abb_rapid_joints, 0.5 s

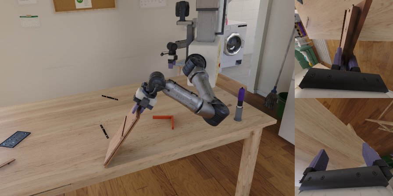R joints 20 88 -25 134 85 -88 44, 330 -402 122, 0 0 -100, 0 -100 0, 94. L joints 123 126 -88 111 81 -91 -89, 218 699 253, 53 18 -83, -79 -26 -56, 15. Torso joints 386. Base. Camera -165 1550 763, 32 -84 -43, -94 -34 -4
T_ROB_R: MoveAbsJ [20.3,87.5,-24.6,133.6,85.3,-88.4,44.5], vmax, fine, tool0;
T_ROB_R: g_MoveTo 94.0;
T_ROB_L: MoveAbsJ [123.3,125.8,-87.8,111.4,80.8,-90.6,-89.3], vmax, fine, tool0;
T_ROB_L: g_MoveTo 15.5;
Set_torso [385.7];
Set_base [0.0,0.0,0.0];

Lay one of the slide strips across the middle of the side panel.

T_ROB_L: MoveAbsJ [121.7,119.4,-85.2,106.9,81.6,-92.4,-87.7], vmax, fine, tool0;
T_ROB_L: g_MoveTo 0.4;
